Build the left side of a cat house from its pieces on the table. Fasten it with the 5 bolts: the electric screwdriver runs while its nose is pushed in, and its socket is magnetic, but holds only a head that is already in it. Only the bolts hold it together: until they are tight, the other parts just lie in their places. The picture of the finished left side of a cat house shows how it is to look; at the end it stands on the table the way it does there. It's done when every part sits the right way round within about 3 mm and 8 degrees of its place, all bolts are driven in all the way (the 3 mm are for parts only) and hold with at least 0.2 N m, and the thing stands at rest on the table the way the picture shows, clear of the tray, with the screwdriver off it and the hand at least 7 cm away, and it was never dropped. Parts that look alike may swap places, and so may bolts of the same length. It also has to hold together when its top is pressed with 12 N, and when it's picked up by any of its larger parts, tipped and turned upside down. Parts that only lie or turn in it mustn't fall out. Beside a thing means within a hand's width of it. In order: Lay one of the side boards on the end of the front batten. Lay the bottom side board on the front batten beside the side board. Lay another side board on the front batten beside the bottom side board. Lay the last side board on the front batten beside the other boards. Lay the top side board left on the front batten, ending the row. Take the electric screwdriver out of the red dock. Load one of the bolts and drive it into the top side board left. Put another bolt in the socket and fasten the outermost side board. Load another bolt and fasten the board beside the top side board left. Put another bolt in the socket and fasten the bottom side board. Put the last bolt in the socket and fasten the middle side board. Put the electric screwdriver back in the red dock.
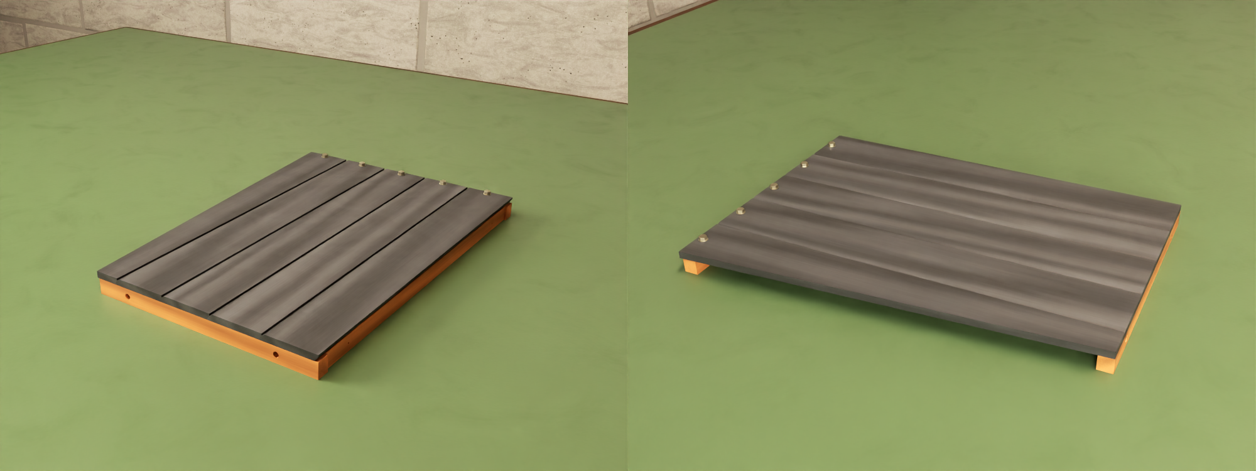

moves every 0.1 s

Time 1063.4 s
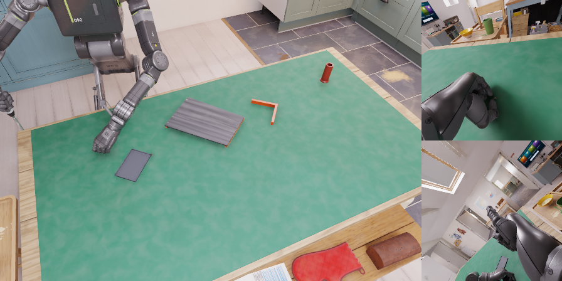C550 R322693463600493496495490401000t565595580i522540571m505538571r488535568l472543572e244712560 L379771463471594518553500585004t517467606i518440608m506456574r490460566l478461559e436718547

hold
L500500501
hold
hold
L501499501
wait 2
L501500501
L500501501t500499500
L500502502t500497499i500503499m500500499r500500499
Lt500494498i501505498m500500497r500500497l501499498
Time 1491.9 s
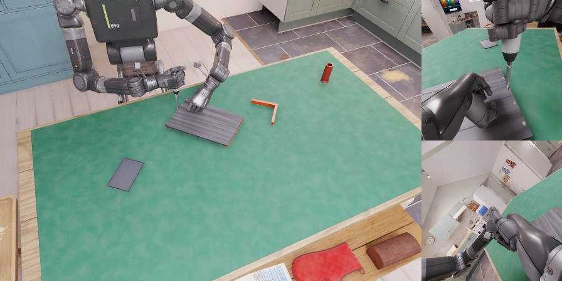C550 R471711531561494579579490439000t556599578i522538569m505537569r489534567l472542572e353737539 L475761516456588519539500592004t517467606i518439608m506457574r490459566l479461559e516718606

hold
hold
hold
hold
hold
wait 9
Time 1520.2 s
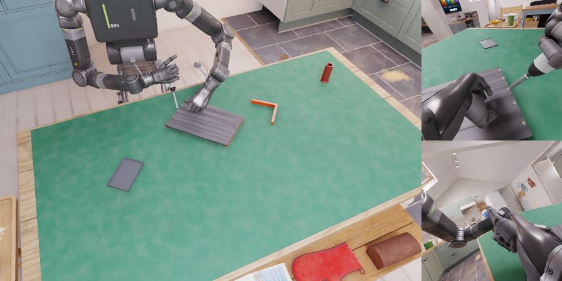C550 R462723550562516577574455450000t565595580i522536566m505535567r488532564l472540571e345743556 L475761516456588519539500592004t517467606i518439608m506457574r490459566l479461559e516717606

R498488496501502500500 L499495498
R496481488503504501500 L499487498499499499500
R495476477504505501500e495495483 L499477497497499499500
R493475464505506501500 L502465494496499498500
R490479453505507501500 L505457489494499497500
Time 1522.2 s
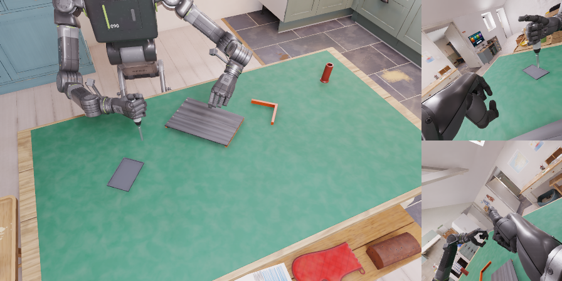C550 R444693460588497548547484413000t560598579i522536566m505535567r488532564l472540571e344722518 L500711465469593480535530589004t517467606i518439608m506457574r490459566l479461559e521705567

R489487452505506501500t496502499
R492489460504505501500
R493491471503504501500t501499500
R495494485501503501500t505498501e499489492
Rt507497501
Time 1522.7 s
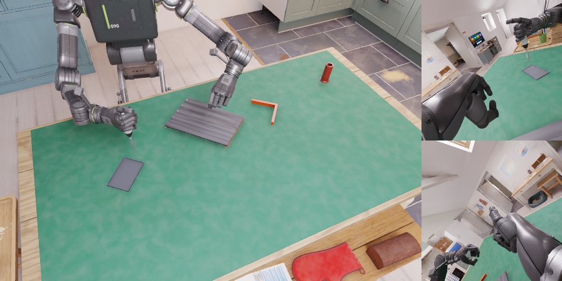C550 R440689441591494541540491409000t558598579i522536566m505535567r488532564l472540571e347713510 L500711465469593480535531588004t517467606i518439608m506457574r490459566l479461559e521706567

R498498500
hold
hold
hold
R499498501500500501500 B497501501
B489502507
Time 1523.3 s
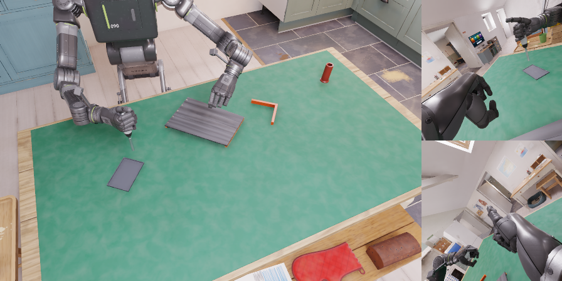C550 R441689441591495541540491409000t563596579i522536566m505535567r488532564l472540571e347712510 L501711466469593480535531589004t517467606i518439608m506457574r490459566l479461559e521705567

B475505515
B461507523
B450509528
B441510534
B436511537
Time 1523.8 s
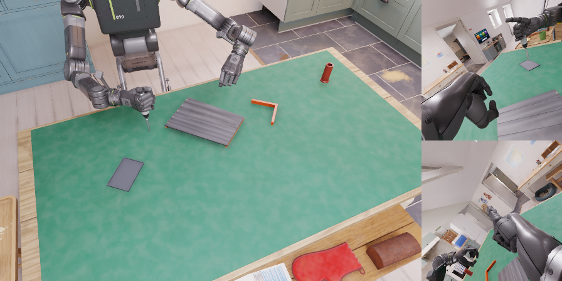C550 R454689471587495549549491413000t563596579i522536566m505535567r488532564l472540571e353713527 L512710501471593477526531591004t517467606i518439608m506457574r490459566l479461559e523705599

B436511537
B439511535
B445510532
B454509527
B466506520
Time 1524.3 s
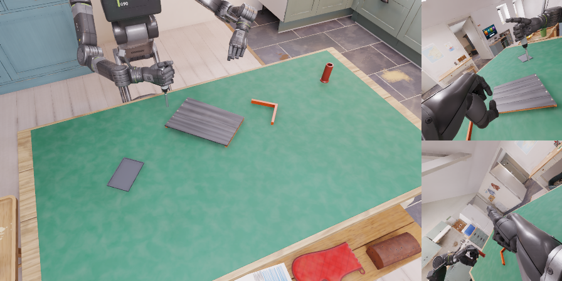C550 R467688507581495559558491419000t563596579i522536566m505535567r488532564l472540571e361712551 L521710543474593473516531594004t517467606i518439608m506457574r490459566l479461559e520706643

B479504512
B493502505
B502505503
B506511506
B508518510
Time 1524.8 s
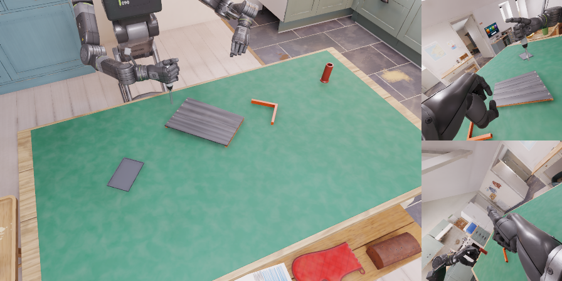C550 R472689510579495561560491421000t563596579i522536566m505535567r488532564l472540571e365712555 L525711548475593473513530594004t517467606i518439608m506457574r490459566l479461559e521706652

B510525514
B512532518
B515538522
B517543525
B519547527
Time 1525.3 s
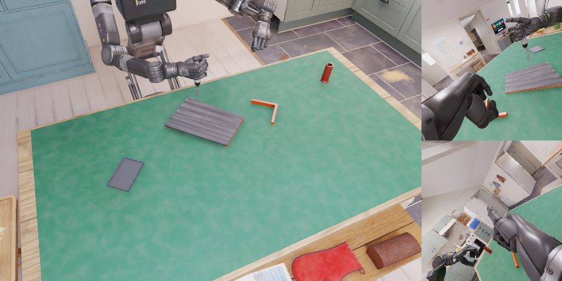C550 R503689517575495566566491425000t563596579i522536566m505535567r488532564l472540571e389712554 L552711559477593472506531595004t517467606i518439608m506457574r490459566l479461559e539705661

B521553530
B522557533
B523561535
B524564537
B525566538
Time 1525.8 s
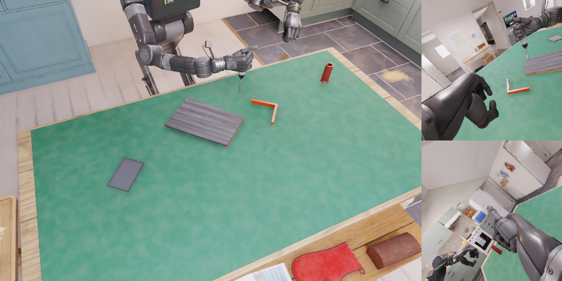C550 R550689533566495575575491434000t563596579i522536566m505535567r488532564l472540571e432712555 L594711580481593469495531595004t517467606i518439608m506457574r490459566l479461559e568705679

B526567539
B526567538
B526568539
B525567539
B524564537
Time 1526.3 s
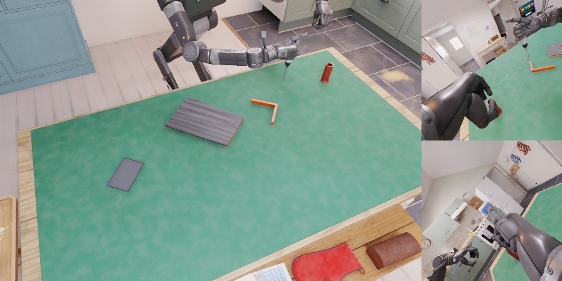C550 R602689557555495584583491445000t563596579i522536566m505535567r488532564l472540571e481712563 L639711610485593466481531593004t517467606i518439608m506457574r490459566l479461559e598705705

B523562535
B523561535
B522557533
B520552530
B518546527
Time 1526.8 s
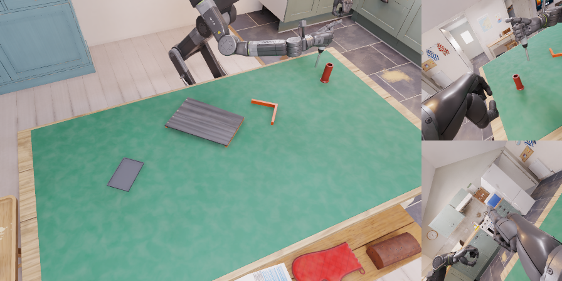C550 R642689583545495589589491455000t563596579i522536566m505535567r488532564l472540571e522712575 L673711640489593465471531590004t517467606i518439608m506457574r490459566l479461559e622705730

B516541524
B515536521
B512529517
B510523513
B507516509
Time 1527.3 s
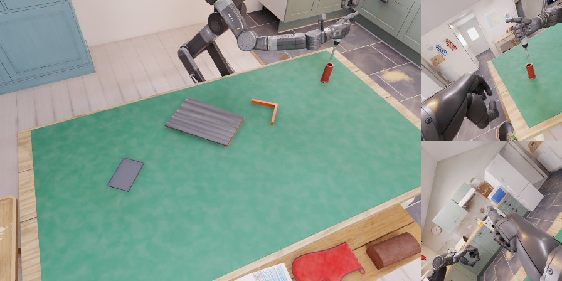C550 R662689599539495592592491461000t563596579i522536566m505535567r488532564l472540571e545712584 L689711658491593464465531588004t517467606i518439608m506457574r490459566l479461559e634706746

B504510505
hold
hold
hold
hold
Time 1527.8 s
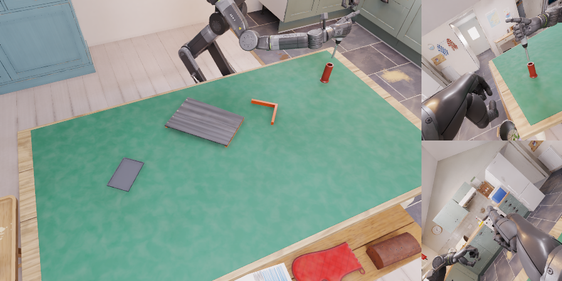C550 R663689600538495592592491461000t563596579i522536566m505535567r488532564l472540571e549712586 L690710659492593464464531588004t517467606i518439608m506457574r490459566l479461559e636705748

hold
hold
hold
hold
hold
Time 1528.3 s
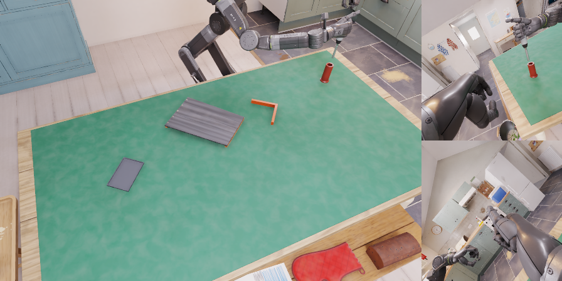C550 R664689601538495592592491461000t563596579i522536566m505535567r488532564l472540571e549712586 L691711660491593464464531588004t517467606i518439608m506457574r490459566l479461559e636705748

hold
hold
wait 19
R497498498
R496499495
R496503493499500501500
